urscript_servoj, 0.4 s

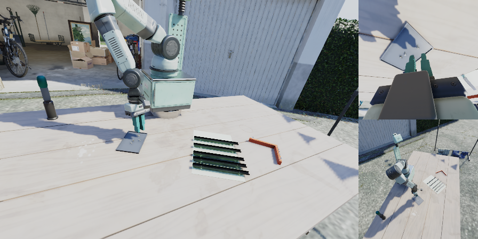R joints 78 55 34 140 59 -21 41, 235 -224 53, 14 6 -99, -42 91 0, 17. Camera 861 -372 451, -77 43 -47, 43 90 11
servoj([1.3532, 0.9657, 0.5906, 2.4387, 1.0352, -0.3739, 0.7130])
rq_move(210)

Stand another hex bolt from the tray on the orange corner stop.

servoj([1.3480, 1.0309, 0.5857, 2.4120, 0.9863, -0.4077, 0.7248])
